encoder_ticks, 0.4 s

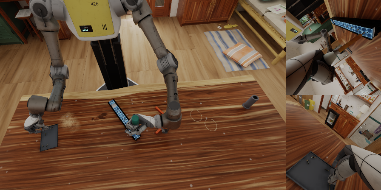R joints 14 10 -6 97 -21 -101 81, 573 -376 35, 6 9 -99, 24 -97 -7, 0, tips 18 39 122, 19 62 124, 7 47 80, -11 44 71. L joints 36 31 -13 70 121 -80 -169, 710 134 193, 60 -80 -3, 80 60 3, 0, tips 22 -63 116, 21 -40 73, 6 -39 73, -10 -36 66. Torso joints 765. Base. Camera 954 203 869, -56 4 -83, 11 99 -2
2208,2167,1975,3151,1814,899,2968,0,18,39,122,19,62,124,7,47,80,-11,44,71,2458,2396,1906,2842,3429,1140,122,0,22,-63,116,21,-40,73,6,-39,73,-10,-36,66,765,0,0,2048

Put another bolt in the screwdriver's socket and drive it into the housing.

2208,2167,1975,3151,1813,899,2969,0,18,39,122,19,62,123,7,47,80,-11,44,71,2465,2390,1903,2826,3424,1137,117,0,24,-71,111,22,-47,61,5,-50,64,-11,-45,59,765,0,0,2048
